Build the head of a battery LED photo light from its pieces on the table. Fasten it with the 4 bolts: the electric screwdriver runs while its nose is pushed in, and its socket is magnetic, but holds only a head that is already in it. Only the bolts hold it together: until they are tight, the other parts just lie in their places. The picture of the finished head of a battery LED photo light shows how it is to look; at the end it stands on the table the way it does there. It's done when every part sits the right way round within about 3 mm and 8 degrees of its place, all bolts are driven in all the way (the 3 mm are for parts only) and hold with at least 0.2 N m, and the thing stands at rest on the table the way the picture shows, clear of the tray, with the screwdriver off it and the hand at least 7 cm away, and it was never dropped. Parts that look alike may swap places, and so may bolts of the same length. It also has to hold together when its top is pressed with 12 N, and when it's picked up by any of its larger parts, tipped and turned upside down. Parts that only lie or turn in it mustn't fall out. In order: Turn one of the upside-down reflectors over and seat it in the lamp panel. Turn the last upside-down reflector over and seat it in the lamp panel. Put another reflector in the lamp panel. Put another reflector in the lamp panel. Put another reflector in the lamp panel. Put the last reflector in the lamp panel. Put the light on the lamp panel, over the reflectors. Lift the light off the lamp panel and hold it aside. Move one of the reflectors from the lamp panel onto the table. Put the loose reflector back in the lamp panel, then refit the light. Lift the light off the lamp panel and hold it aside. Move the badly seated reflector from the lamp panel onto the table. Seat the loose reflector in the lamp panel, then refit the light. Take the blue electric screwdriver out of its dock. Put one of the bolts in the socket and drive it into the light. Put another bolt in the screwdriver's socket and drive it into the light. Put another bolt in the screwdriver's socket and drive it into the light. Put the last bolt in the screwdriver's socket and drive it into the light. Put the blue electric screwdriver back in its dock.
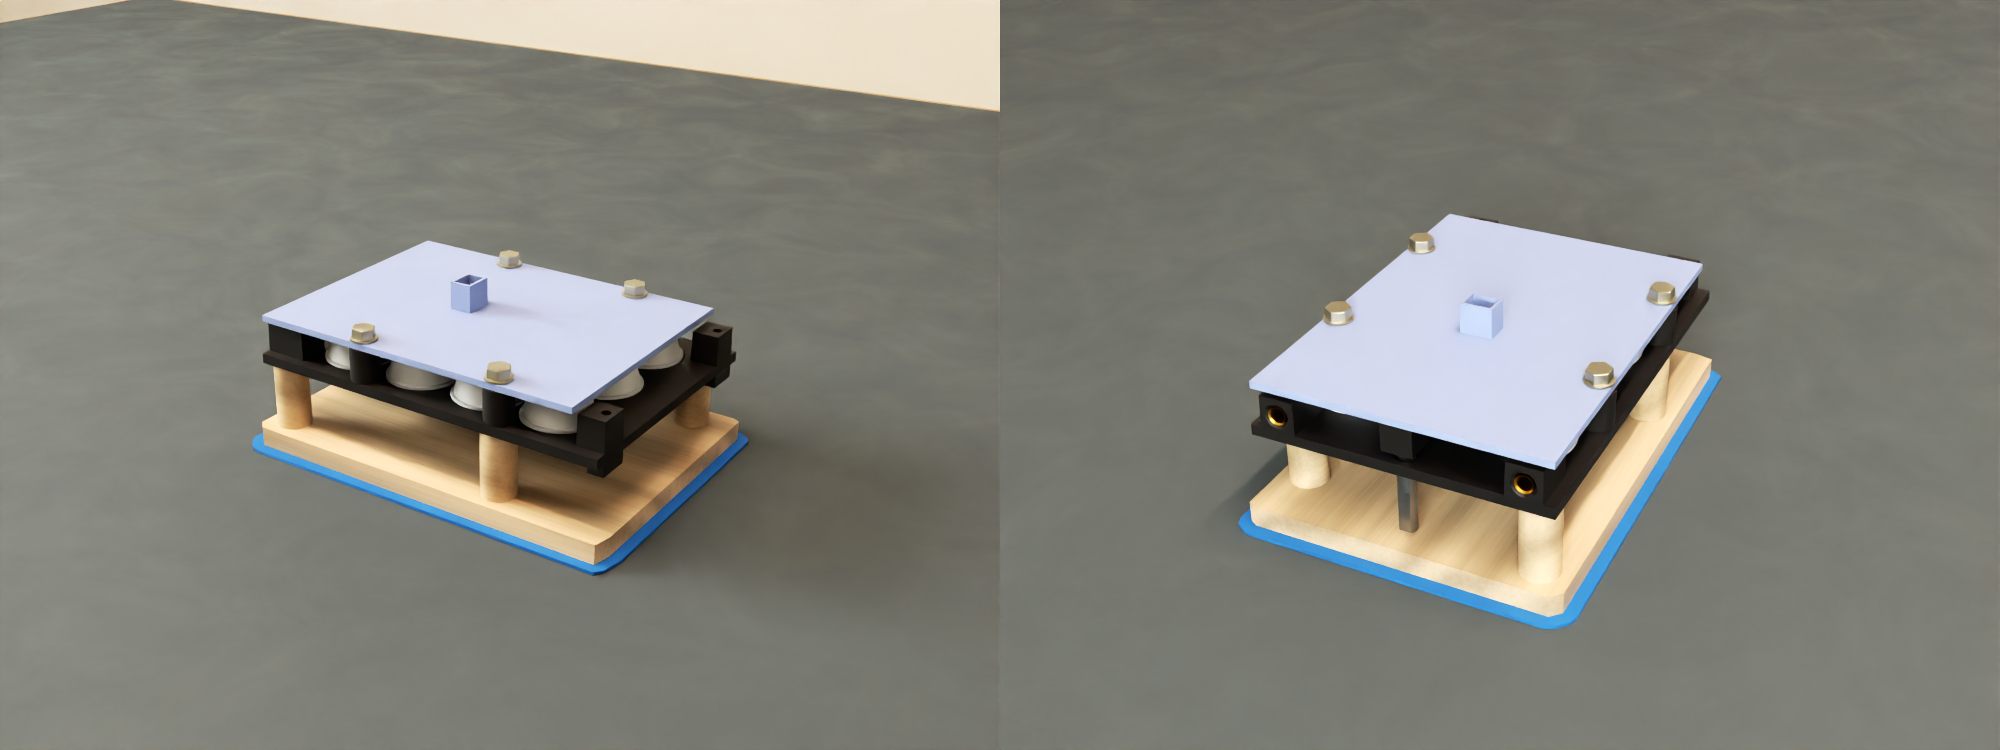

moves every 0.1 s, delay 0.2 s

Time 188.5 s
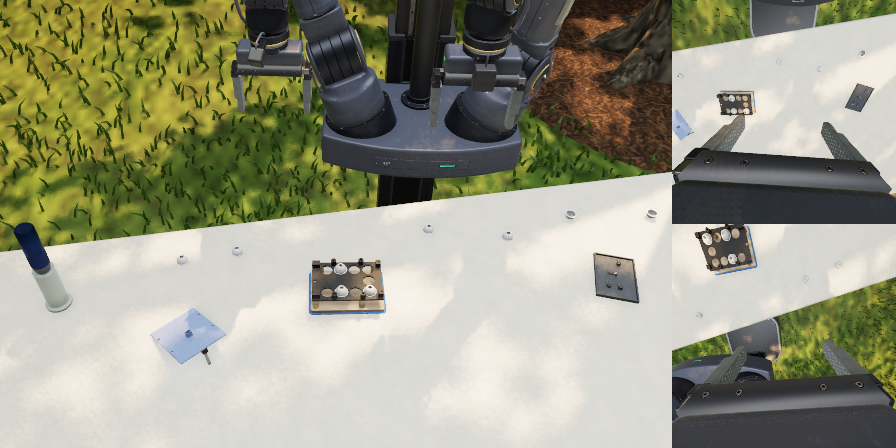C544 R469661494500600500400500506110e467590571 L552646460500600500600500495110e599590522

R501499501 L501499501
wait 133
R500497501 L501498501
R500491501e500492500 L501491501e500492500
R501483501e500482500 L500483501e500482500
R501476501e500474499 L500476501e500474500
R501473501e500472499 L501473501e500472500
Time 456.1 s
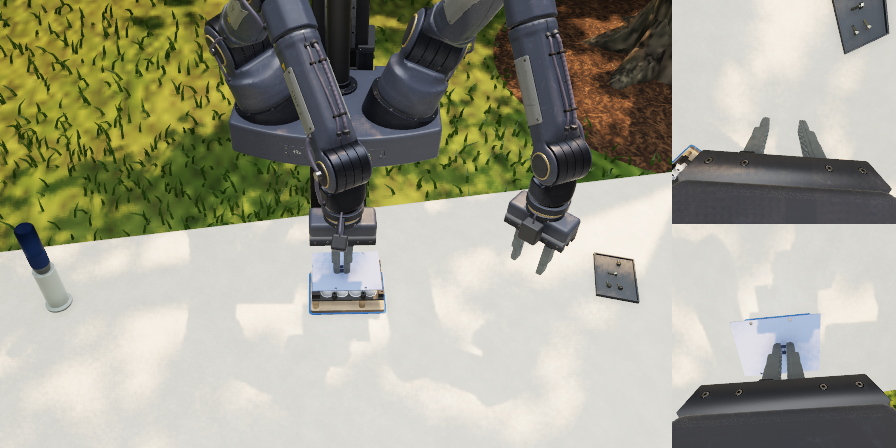C544 R500707436500600500400500498007e472596487 L586706438500600499573500432040e564588486

L555496504500491500500
L556496504500490499500
L552498502500491499500
L546503502500491499500
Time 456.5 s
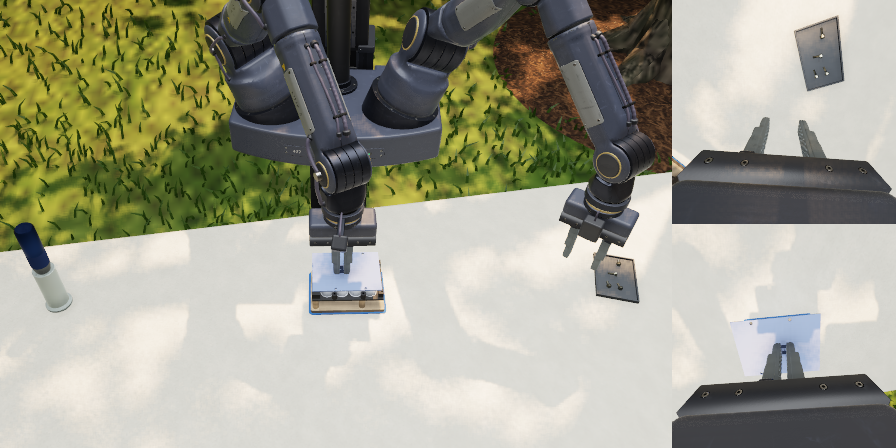C544 R500707436500600500400500498007e472596487 L610704439500600500582500443040e575592486

L538508502499492500500
L522512501499494500500
L509515500500496499500
L502512500500498499500
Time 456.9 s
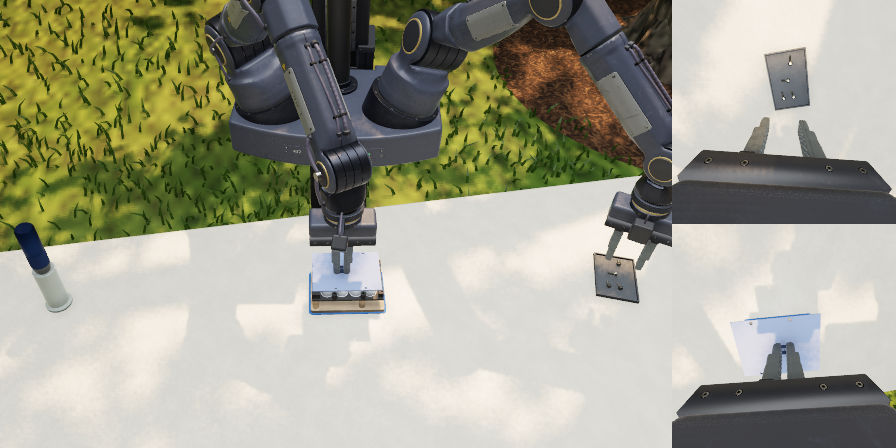C544 R500707436500600500400500498007e472595487 L629707440500600500589500454040e584599484

R499499501 L500505500
hold
hold
hold
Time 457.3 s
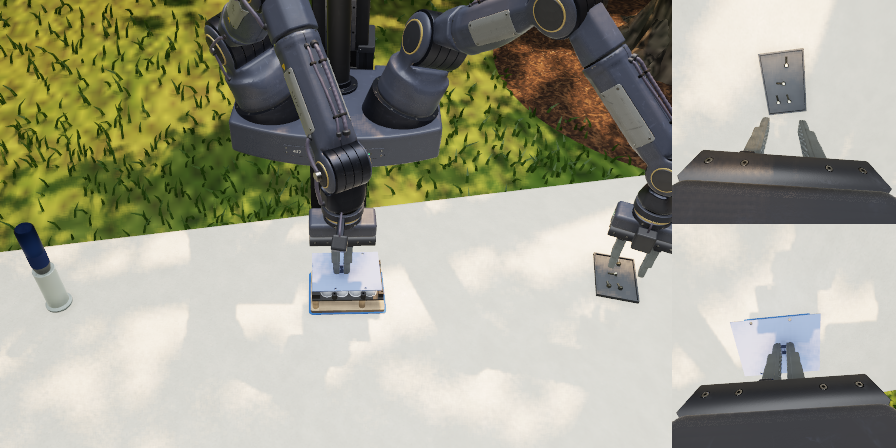C544 R500707436500600500400500498007e472595487 L630711439500600500590500456040e586603482

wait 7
R499500504
R498502511
R497504515
R498506513500501499500
R498506509
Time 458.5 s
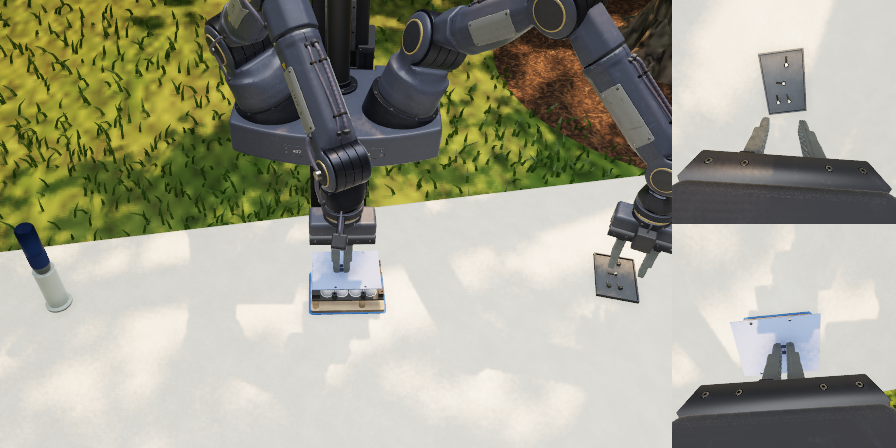C544 R499708438500600500400500498007e472595488 L630711439500600500590500456040e586603482

L499499501
R499501502
hold
hold
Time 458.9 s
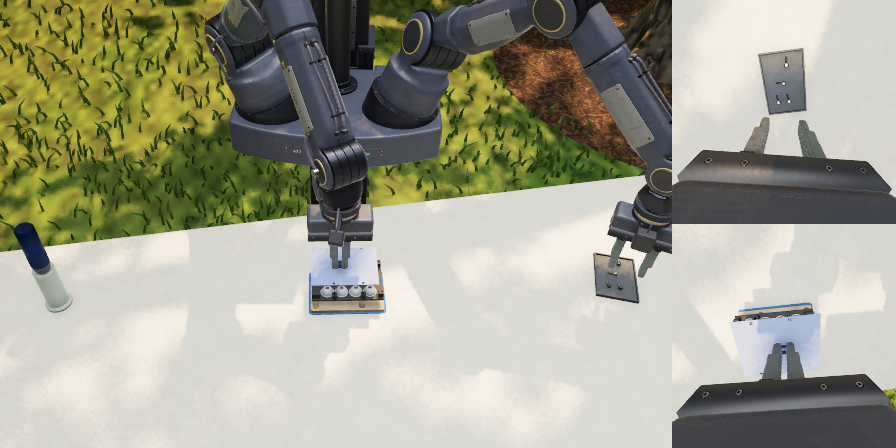C544 R499710441501600500400501499007e472594488 L630711439500600500590500456040e586603482

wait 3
R500501501
hold
R500501502
hold
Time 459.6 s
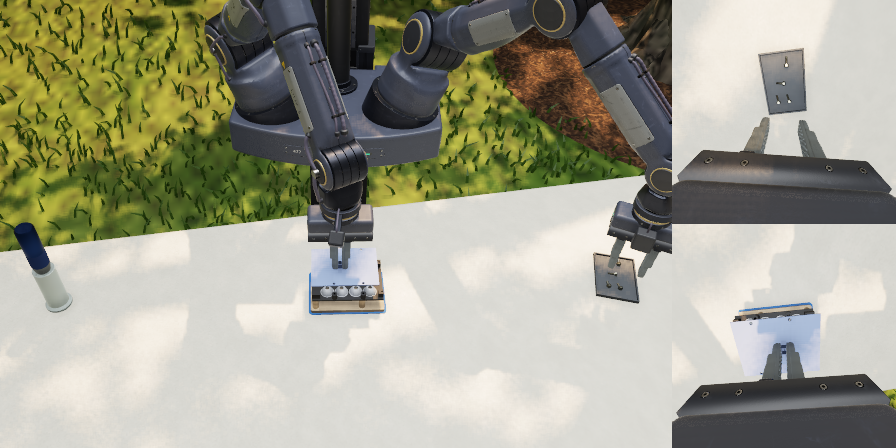C544 R499711441501600500400501499007e472594488 L630711439500600500590500456040e586603482

R498501501
R498501501500500500500
R498500500
R499500499
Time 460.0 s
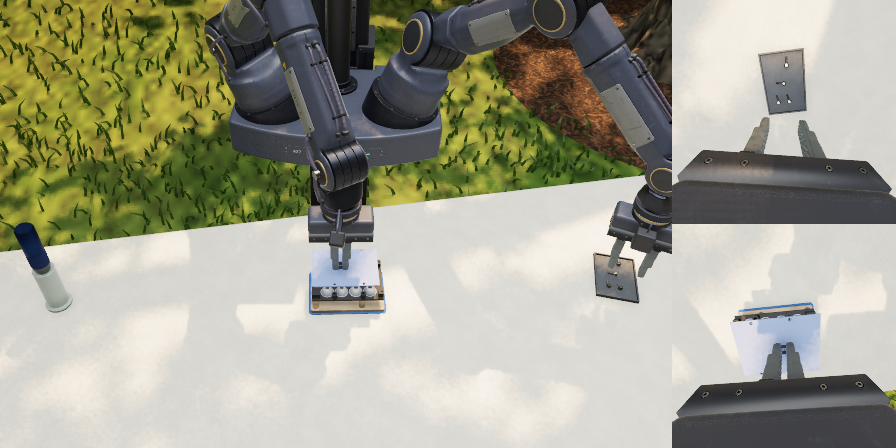C544 R499711441501600500400501499007e473595488 L630711439500600500590500456040e586603482

R500500499
R501501500
R502501502
R501500503
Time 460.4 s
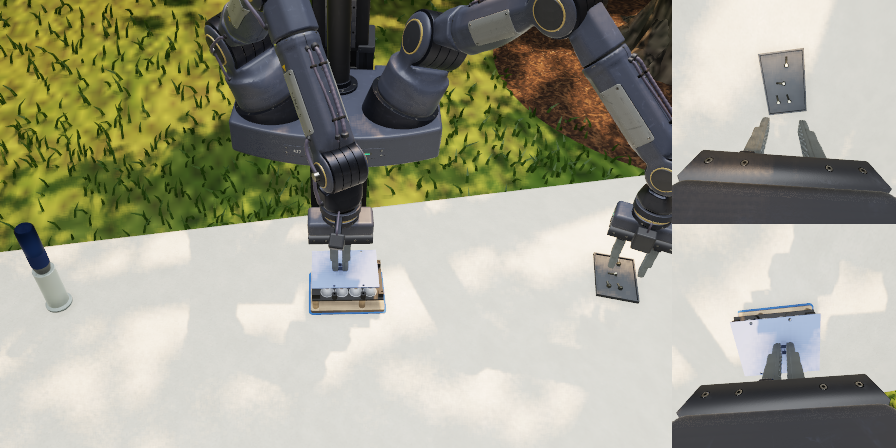C544 R499712441500600500400500499007e473595487 L630711439500600500590500456040e586603482

R500500503
R498500503
R497500502
R497501501
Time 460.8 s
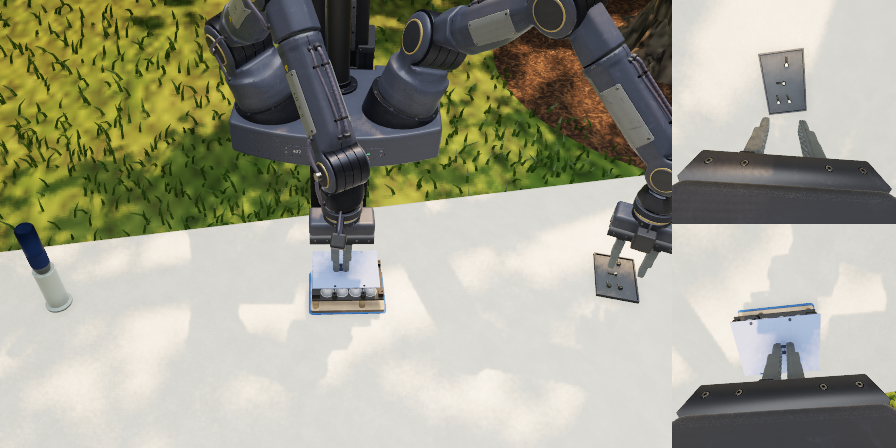C544 R499712441500600499400500499007e473595488 L630711439500600500590500456040e586603482

R498501500
R499501500
R500501500
hold
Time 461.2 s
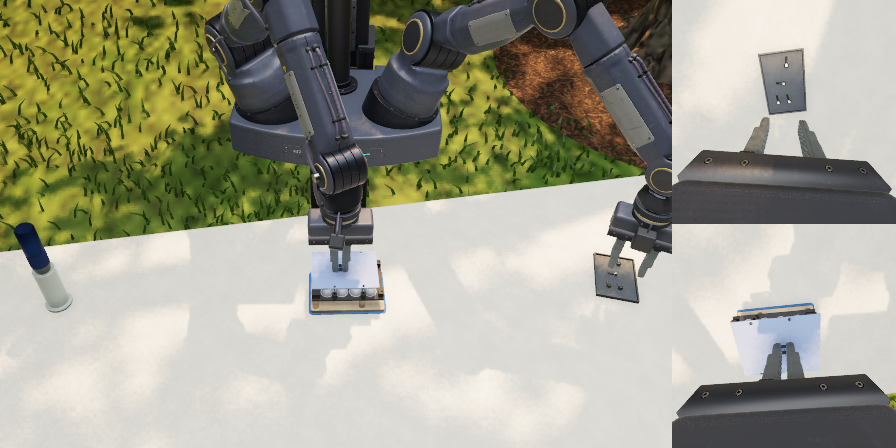C544 R499713441501600500400501499007e473595487 L630711439500600500590500456040e586603482

hold
R499499501
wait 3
R499500501
R499503501
R499505501
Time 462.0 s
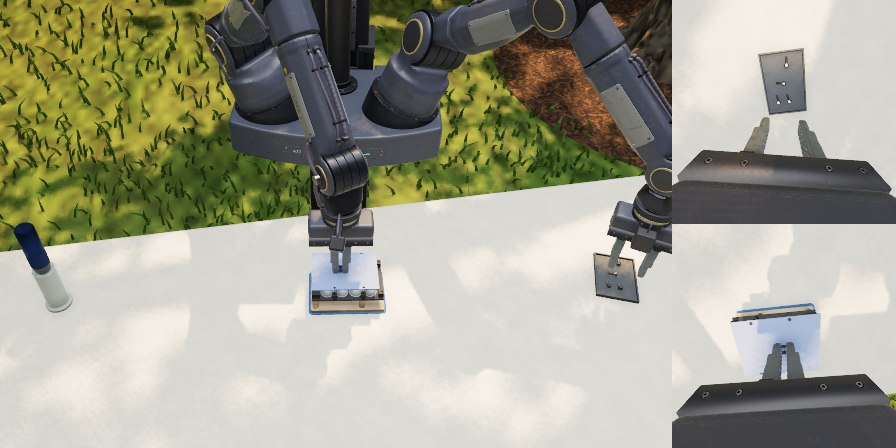C544 R499713441500600500400500499007e473596487 L630711439500600500590500456040e586603482

R499505502
R500505502
hold
R499500501
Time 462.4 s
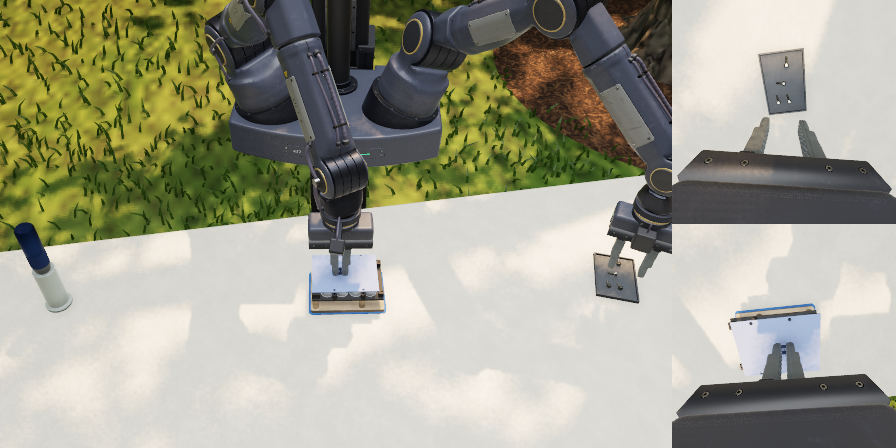C544 R499715441500600500400500499007e474597486 L630711439500600500590500456040e586603482

hold
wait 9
R499501501
R499503500
R500503501
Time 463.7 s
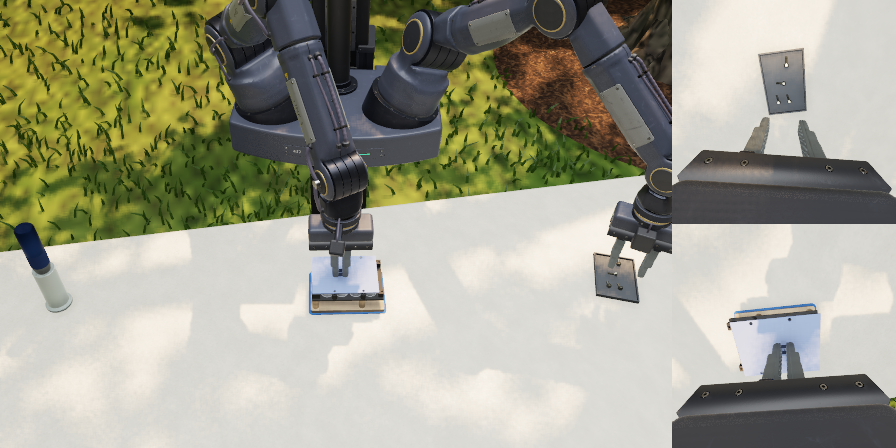C544 R499716441501600500400501499007e474597486 L630711439500600500590500456040e586603482

R500502502
hold
R498501502
hold
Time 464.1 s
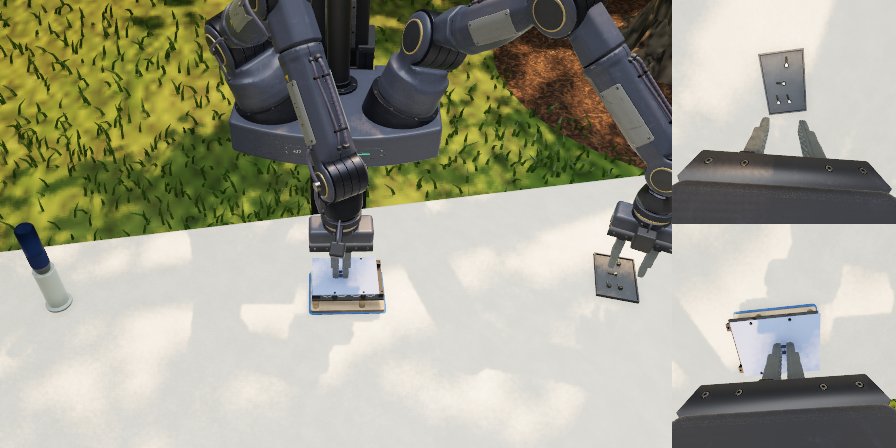C544 R499717441501600500400501499007e474598485 L630711439500600500590500456040e586603482

R497500501
hold
R498501499
R499501499
R500500499
R501500500
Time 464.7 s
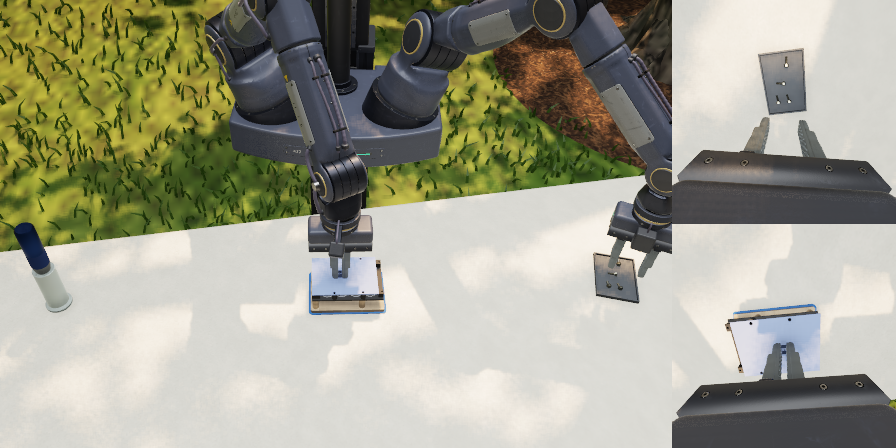C544 R499717441501600500400501499007e474598485 L630711439500600500590500456040e586603482

hold
R501501501
R501500502
R501500503
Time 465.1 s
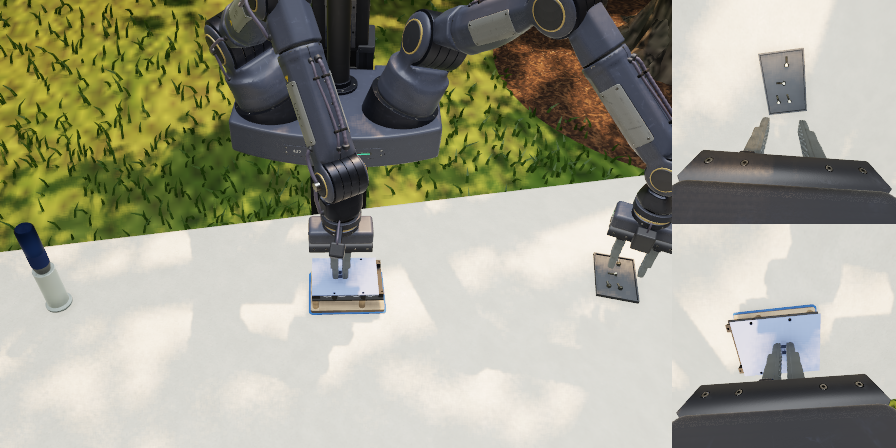C544 R499717441500600500400500499007e474598485 L630711439500600500590500456040e586603482

R499500503
hold
R498500502
R497501501
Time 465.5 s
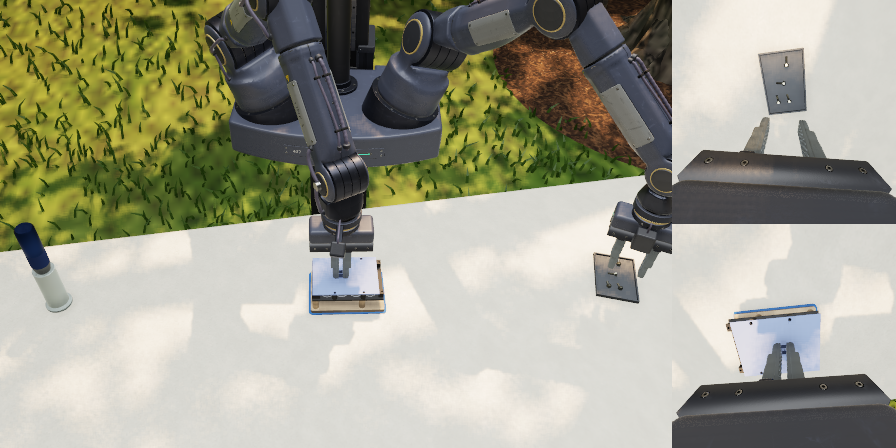C544 R499717441500600500400500499007e474598486 L630711439500600500590500456040e586603482

hold
R498501500
R499501499
hold
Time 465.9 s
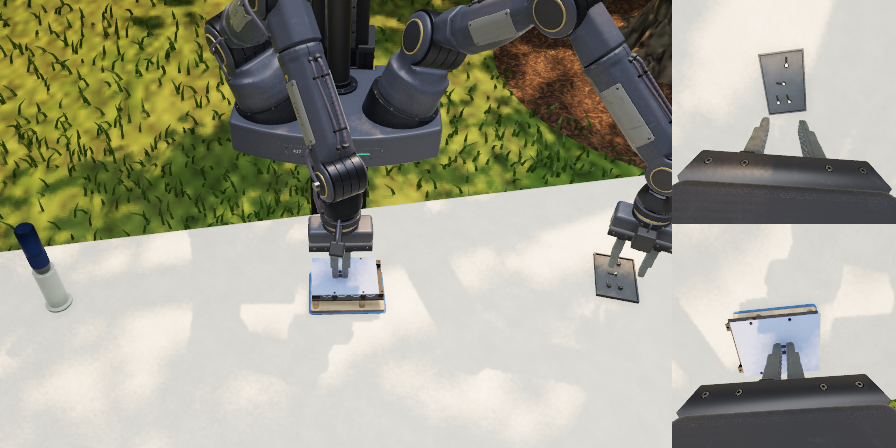C544 R499717441501600500400501499007e474598485 L630711440500600500590500456040e586603482

R500500500
R500500501
hold
R500500502
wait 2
R499501501
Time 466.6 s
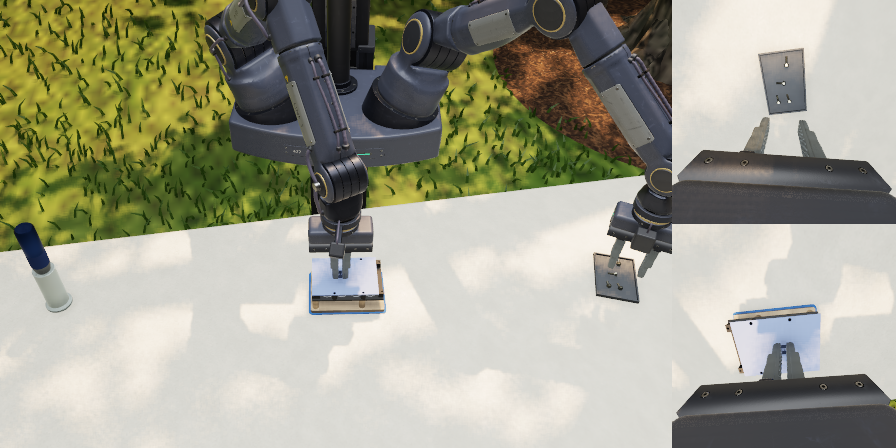C544 R499717441500600500400500499007e474598485 L630711439500600500590500456040e586603482

hold
hold
Re496502497
hold
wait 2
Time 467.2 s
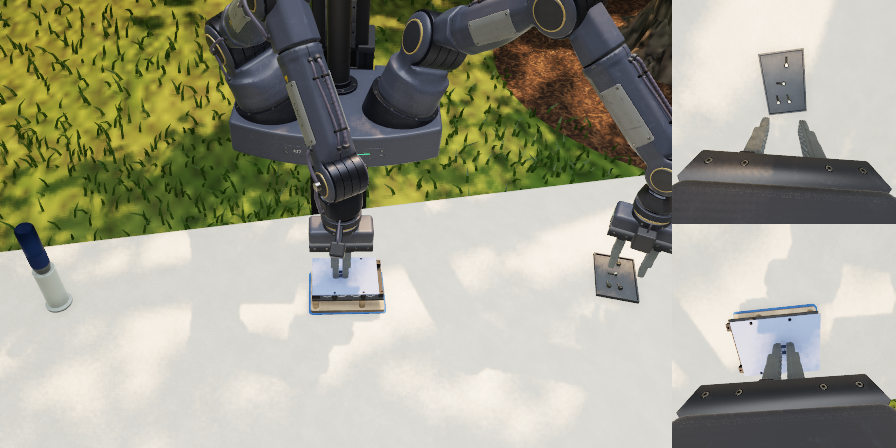C544 R499717441500600500400500499007e473598485 L630711439500600500590500456040e586603482

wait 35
R499500501
hold
R499499501
hold
R499499501500500500517
hold
hold
hold
hold
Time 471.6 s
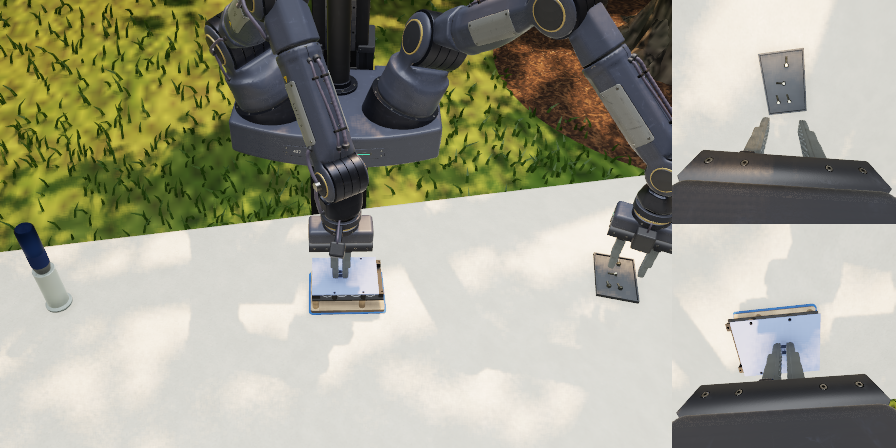C544 R499717441500600500400500499007e473598485 L630711439500600500590500456040e586603482

hold
R499496501
R500490501499500501500
R504487505498500501500
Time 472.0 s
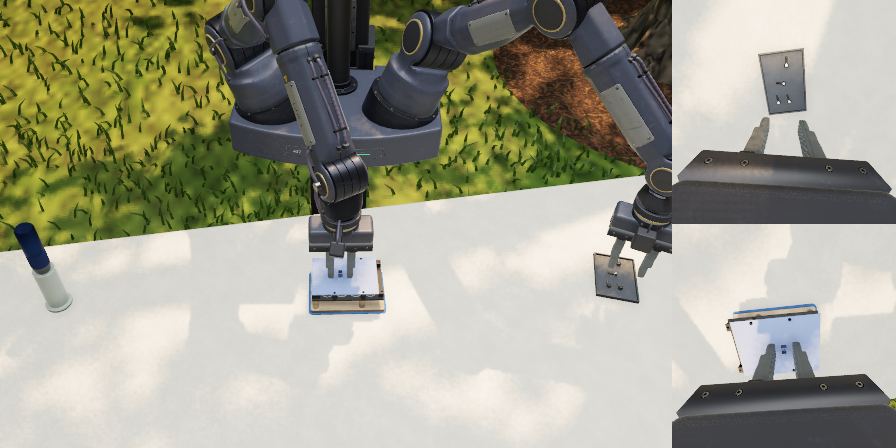C544 R499717441500600500400500499024e473598485 L630711439500600500590500456040e586603482

R511491511498500502500
R515497515498500502476
R515502515498500502500
R510505511
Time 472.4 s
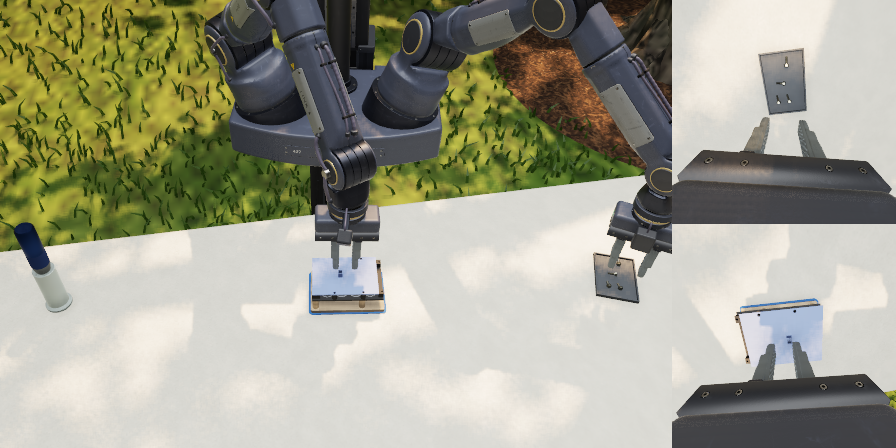C544 R503713444498600498400498499024e475595489 L630711439500600500590500456040e586603482

R504508506
R500508503
R499505502
hold
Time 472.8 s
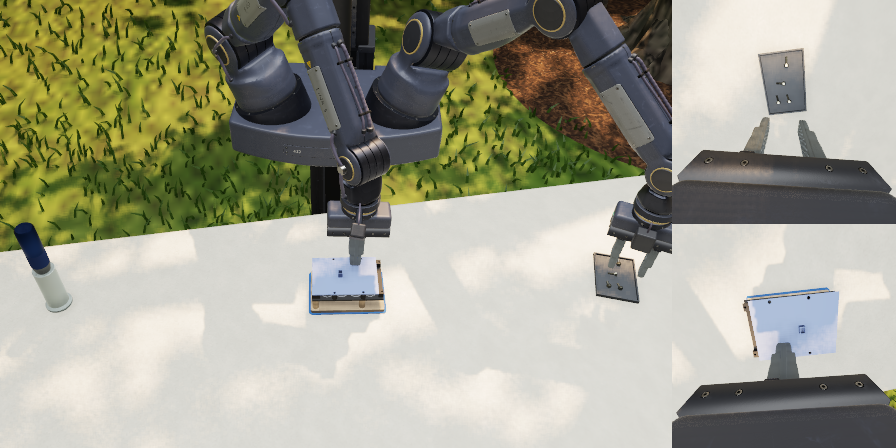C544 R506716448497600496400497499000e481596491 L630711439500600500590500456040e586603482

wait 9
R499500500
R499502500
R499503500
R499502501
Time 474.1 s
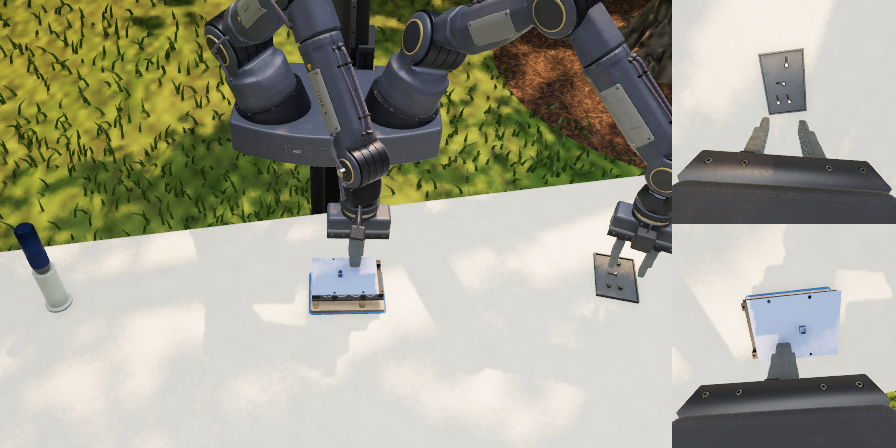C544 R506716448497600496400497499000e481596491 L630711439500600500590500456040e586603482

hold
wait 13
R499495502
R498487502501500499500
R496486497502500498500
